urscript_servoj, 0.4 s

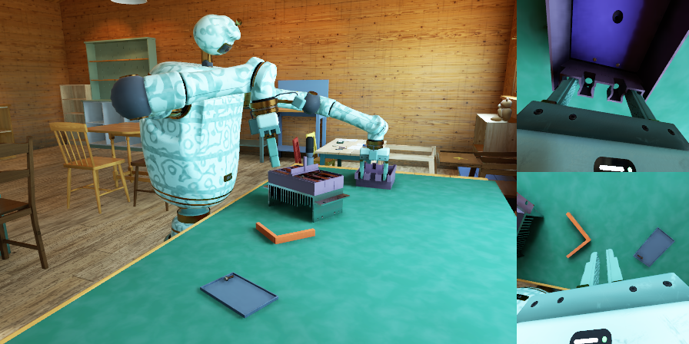R joints 106 67 -86 121 126 -107 63, 453 -288 252, 16 8 -98, 43 -90 0, 14. L joints 91 44 -105 49 124 -83 -62, 598 444 54, 0 0 -100, 100 -1 0, 81. Torso joints 280. Base. Camera 800 -1144 445, -41 88 -23, 91 41 -1
servoj([1.8491, 1.1726, -1.4941, 2.1082, 2.2060, -1.8722, 1.0967]) # right
rq_move(224) # right
servoj([1.5965, 0.7612, -1.8386, 0.8559, 2.1570, -1.4548, -1.0855]) # left
rq_move(68) # left
set_torso([0.280])
set_base([0.000, 0.000, 0.0000])

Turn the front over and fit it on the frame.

servoj([1.6005, 0.7653, -1.8424, 0.8717, 2.1429, -1.4461, -1.0753]) # left
rq_move(161) # left
set_base([0.000, 0.000, -0.0001])
